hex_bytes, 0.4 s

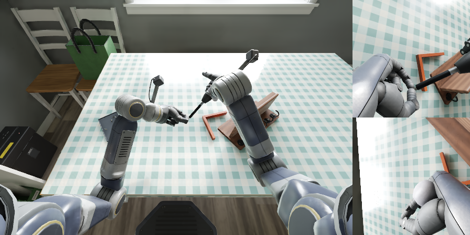R 126 366 466, -44 25 86, 65 75 12, 0, tips 15 22 124, 21 27 114, 7 42 76, -10 38 74, -22 37 73. L 49 457 328, 88 43 -21, 9 -58 -81, 0, tips 18 -38 106, 19 -51 108, 7 -44 66, -10 -41 59, -21 -40 54. Base. Head 0 53. Camera 597, 0 80 60, 100 0 0

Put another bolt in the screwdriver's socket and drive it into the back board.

8057F57FA800800800FFF800800800800800800800800800800800800800800800800800800800800800FFF800800800800800800800800800800800800800800800800800800800800
